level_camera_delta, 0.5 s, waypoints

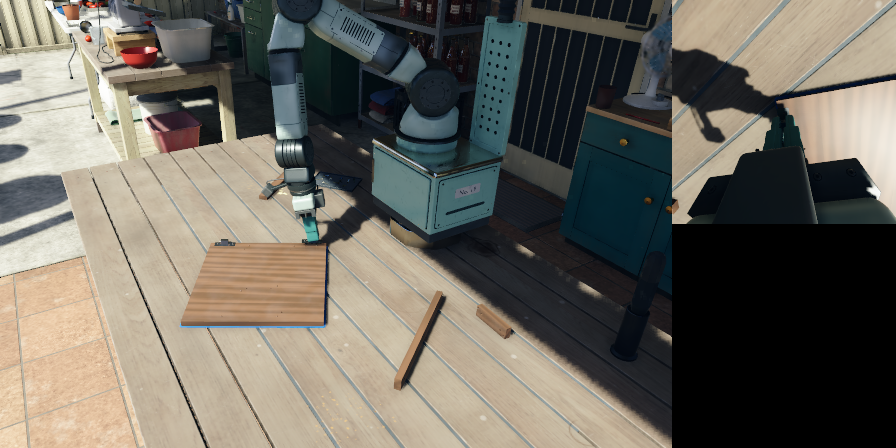R -56 687 1156, 17 99 -1, 0 -1 -100, 7. Camera 729, 0 49 87, 100 0 0

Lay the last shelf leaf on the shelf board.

R499505500500500500493
